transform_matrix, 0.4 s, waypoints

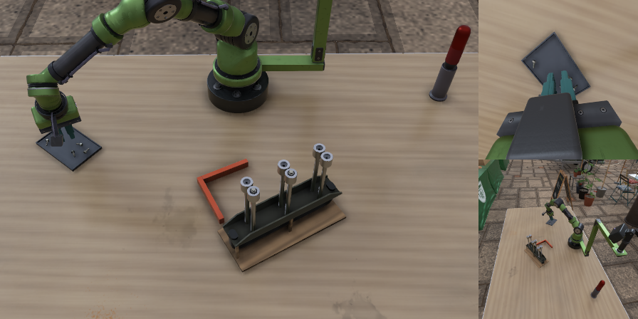R 201 -428 49, -25 -12 -96, -44 90 0, 14. Camera 1025 34 956, -63 -2 -78, -1 100 -2
matrix: -0.864 -0.439 -0.246 0.201 -0.422 0.898 -0.122 -0.428 0.275 -0.002 -0.961 0.049; gripper: 0.014

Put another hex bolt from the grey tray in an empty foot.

matrix: -0.868 -0.432 -0.246 0.221 -0.415 0.902 -0.120 -0.417 0.274 -0.002 -0.962 0.030
